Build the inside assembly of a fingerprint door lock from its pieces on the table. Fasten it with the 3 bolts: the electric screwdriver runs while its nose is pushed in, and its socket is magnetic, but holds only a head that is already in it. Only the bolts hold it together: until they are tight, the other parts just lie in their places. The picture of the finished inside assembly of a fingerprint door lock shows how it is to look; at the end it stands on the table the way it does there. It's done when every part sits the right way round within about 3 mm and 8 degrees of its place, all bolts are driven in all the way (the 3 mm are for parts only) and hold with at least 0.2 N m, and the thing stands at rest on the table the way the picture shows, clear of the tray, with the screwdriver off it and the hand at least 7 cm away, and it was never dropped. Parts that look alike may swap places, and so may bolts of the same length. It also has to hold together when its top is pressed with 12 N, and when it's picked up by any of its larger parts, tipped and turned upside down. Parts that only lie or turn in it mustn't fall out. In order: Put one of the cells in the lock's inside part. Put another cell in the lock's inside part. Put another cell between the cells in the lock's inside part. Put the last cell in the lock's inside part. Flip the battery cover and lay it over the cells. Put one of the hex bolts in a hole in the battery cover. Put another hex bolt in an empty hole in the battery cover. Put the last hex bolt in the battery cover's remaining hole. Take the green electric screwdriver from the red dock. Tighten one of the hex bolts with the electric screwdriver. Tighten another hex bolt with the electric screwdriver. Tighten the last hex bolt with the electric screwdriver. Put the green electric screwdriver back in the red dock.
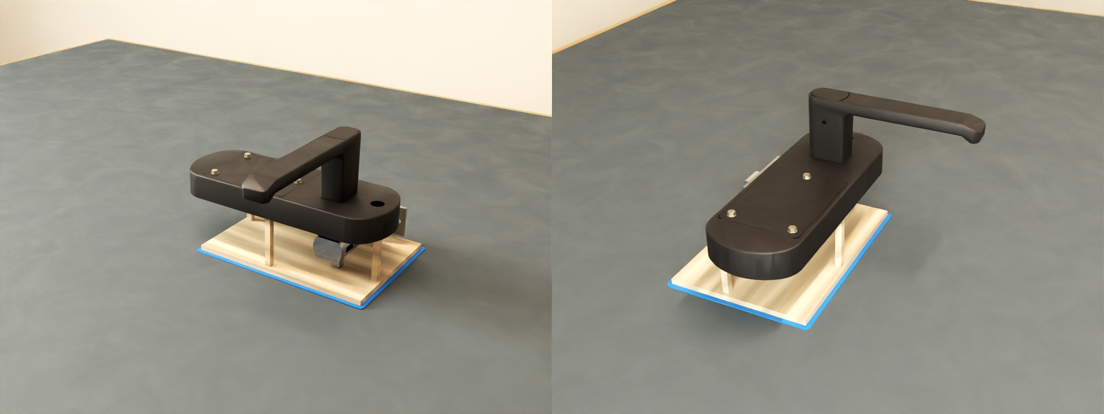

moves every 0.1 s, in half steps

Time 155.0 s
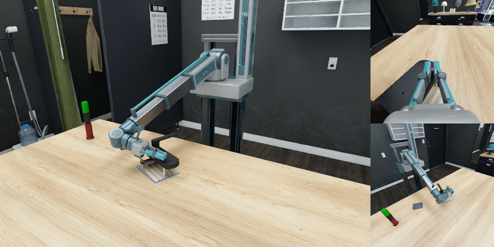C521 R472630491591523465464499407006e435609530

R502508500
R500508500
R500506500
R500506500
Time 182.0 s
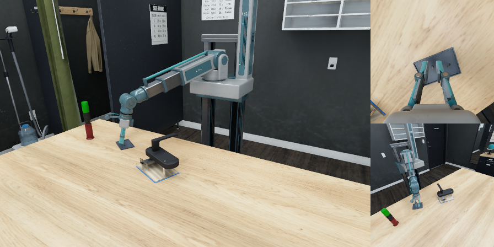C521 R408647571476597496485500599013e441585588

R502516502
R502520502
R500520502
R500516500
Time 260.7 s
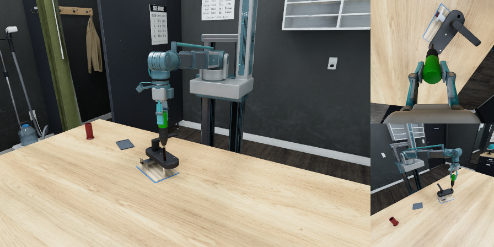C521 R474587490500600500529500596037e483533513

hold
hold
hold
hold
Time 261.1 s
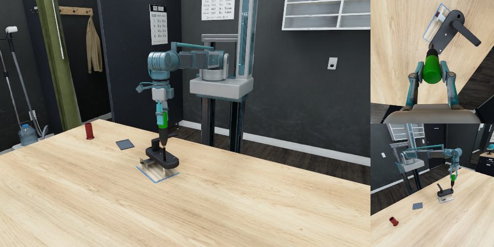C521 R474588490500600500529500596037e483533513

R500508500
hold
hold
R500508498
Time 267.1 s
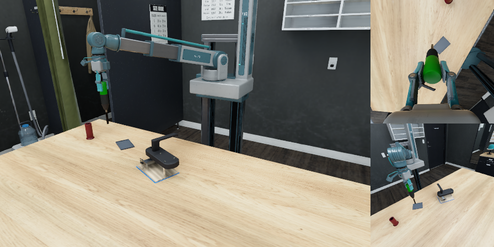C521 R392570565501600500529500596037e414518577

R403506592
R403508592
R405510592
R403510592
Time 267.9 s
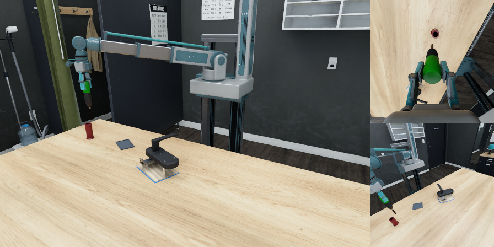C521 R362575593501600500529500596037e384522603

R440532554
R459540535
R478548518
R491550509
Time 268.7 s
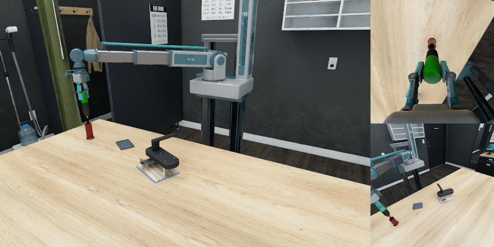C521 R353592601500600500529500596037e377536610

R498552498
R498548500
R498544502
R500538502
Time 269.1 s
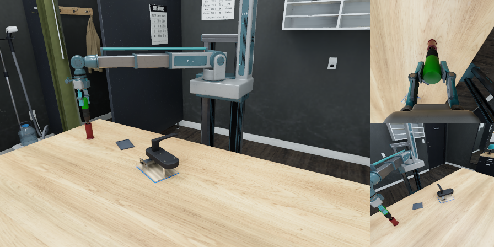C521 R353601601500600500529500596037e376544609

R500532500
R500526500
R500516498
R500508500
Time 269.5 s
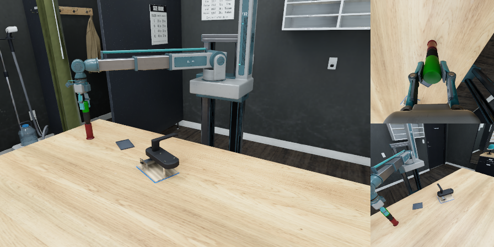C521 R353605601501600500529500596037e376549610

R500502500
hold
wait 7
R500500500500500502519
hold
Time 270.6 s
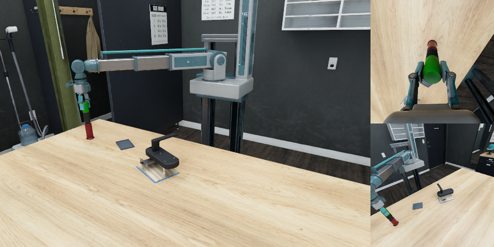C521 R353606601501600500529500596037e376549610

hold
hold
hold
R500500500500500500500
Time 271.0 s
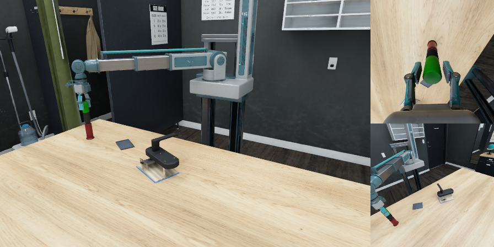C521 R353606601500600500529500596056e376549610

hold
hold
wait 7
R500496500
R500486500
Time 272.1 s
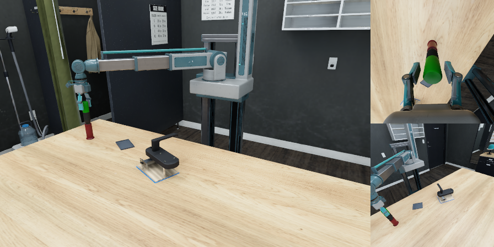C521 R353606601500600500529500596056e376549609

R500468500
R500446500
R500430500
R500424500
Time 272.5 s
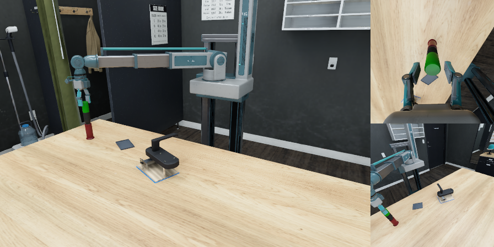C521 R353598601500600500529500596056e376543609

R500428500
R500444500
R500462500
R500480500
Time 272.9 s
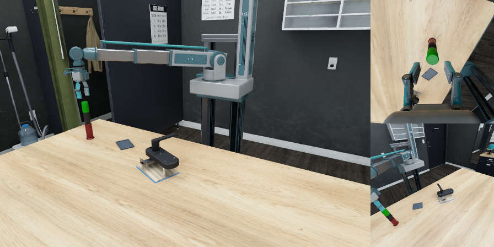C521 R353588601500600500529500596056e376533609

hold
hold
hold
hold
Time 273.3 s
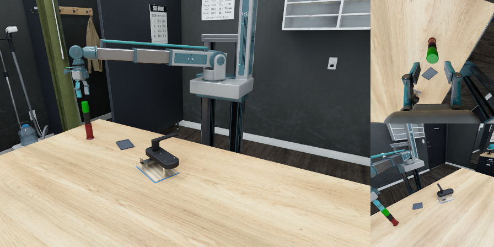C521 R353587601500600500529500596056e376533609

hold
hold
hold
hold
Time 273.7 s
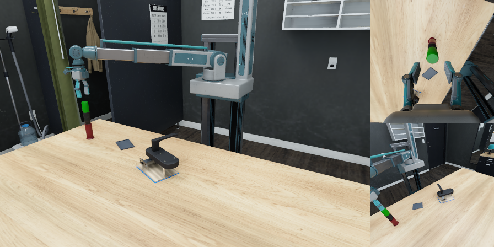C521 R353587601500600500529500596056e376533609

hold
hold
hold
hold
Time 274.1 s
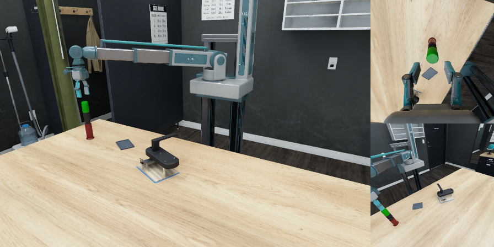C521 R353587601500600500529500596056e376533609

done
